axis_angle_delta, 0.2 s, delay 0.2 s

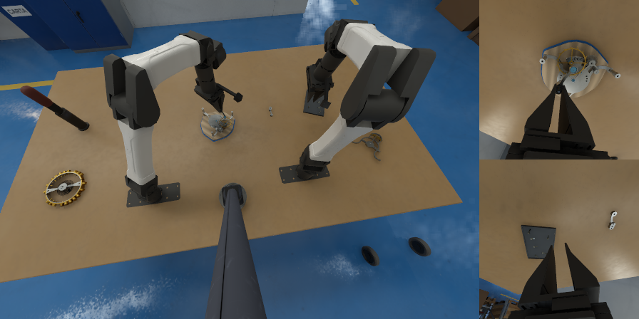R 328 -375 111, 21 -3 -98, 10 99 0, 21. L 361 3 81, 4 0 -100, -68 73 -3, 11. Camera -103 -9 621, 38 -6 -92, -15 -99 0

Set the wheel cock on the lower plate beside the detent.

right gripper: 2.2
left position: 0.0 0.3 -1.9; rotation: 0.20 0.74 0.64 0.8; gripper: 0.1
